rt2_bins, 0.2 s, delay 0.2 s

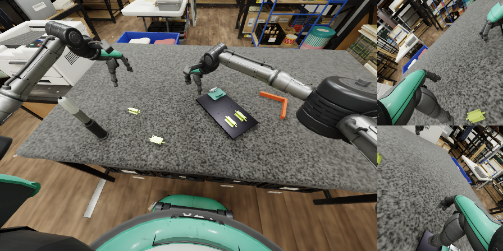R 645 41 83, 0 -2 -100, 78 63 -1, 76, tips 15 1 125, 24 92 125, 7 92 125, -10 40 66, -21 39 59. L 594 347 162, 0 0 -100, -98 18 0, 95, tips 15 9 124, 23 -101 126, 6 -103 125, -10 -40 66, -21 -39 60. Base. Camera 136 7 509, 55 7 -83, 10 -99 -2

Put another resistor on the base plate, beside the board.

0 128 128 128 128 128 128 54 128 128 128 128 128 128 128 128 128 128 128 128 128 128 128 128 128 128 128 128 128 2 128 128 128 128 128 128 128 128 128 128 128 128 128 128 128 119 165 128
